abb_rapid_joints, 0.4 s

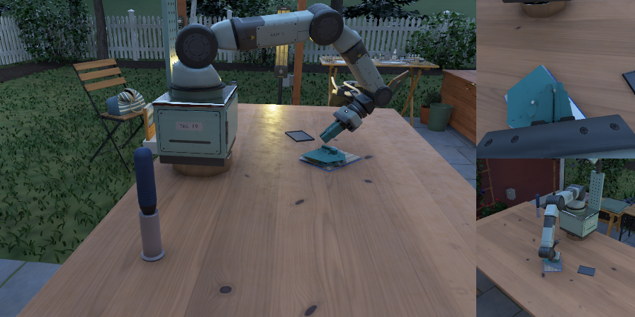R joints -14 76 13 65 -8 90 8, 398 135 830, -73 -22 -65, -31 95 3, 6. Camera 261 -1102 1241, -12 92 -38, 99 13 0
MoveAbsJ [-14.5,75.7,12.7,65.0,-7.9,89.5,8.1], vmax, fine, tool0;
g_MoveTo 6.0;

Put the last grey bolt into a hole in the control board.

MoveAbsJ [-4.6,80.1,12.4,59.2,5.2,95.8,17.4], vmax, fine, tool0;
g_MoveTo 0.0;
